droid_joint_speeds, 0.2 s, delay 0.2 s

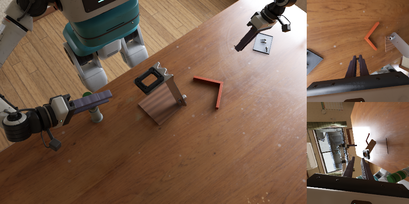R joints 47 64 -31 94 -42 80 -141, 447 -201 1077, 0 94 -33, -27 -32 -91, 25. L joints 71 69 -71 74 -72 94 6, 447 415 885, -11 -41 -91, 4 -91 41, 11. Torso joints 336. Base. Camera 868 -302 1828, -38 25 -89, 55 83 0

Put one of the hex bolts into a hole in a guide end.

[0.00, 0.00, 0.00, 0.00, 0.00, 0.00, 0.00, 0.80, -0.08, -0.16, 0.19, 0.23, 0.36, -0.02, -0.53, 0.94, 0.000, 0.000, 0.000, 0.00]
